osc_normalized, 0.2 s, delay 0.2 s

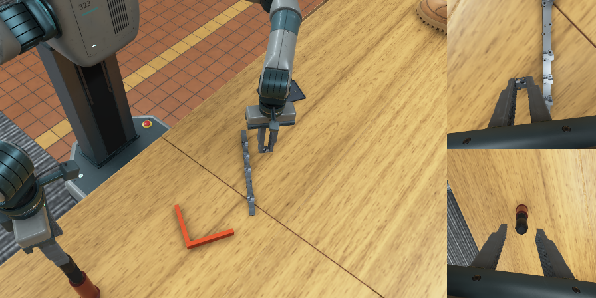R 600 -521 281, 0 1 -100, 90 -43 -1, 52. L 674 84 63, -1 1 -100, -67 -75 0, 19. Base. Camera 1058 -569 1020, -39 47 -79, 76 65 0

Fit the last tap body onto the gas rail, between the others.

[0.000, 0.000, 0.000, 0.000, 0.000, 0.000, 0.19, 0.039, -0.163, -0.057, 0.006, -0.005, -0.035, 1.00, 0.000, 0.000, 0.000]
